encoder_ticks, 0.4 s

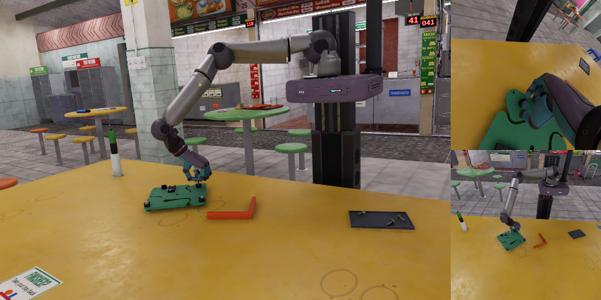R joints 62 90 38 56 139 -81 29, 384 -341 33, -5 -11 -99, -61 79 -6, 0, tips 17 35 106, 19 55 108, 6 44 71, -10 40 64, -21 39 58. Torso joints 817. Base. Camera 1306 466 421, -79 -58 -22, -57 81 -8
2756,3070,2482,2690,3627,1124,2382,0,17,35,106,19,55,108,6,44,71,-10,40,64,-21,39,58,817,0,0,2048

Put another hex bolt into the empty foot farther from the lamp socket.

2732,3110,2486,2599,3645,1043,2345,0,17,36,105,19,56,108,6,44,72,-10,40,64,-21,39,58,817,0,0,2048
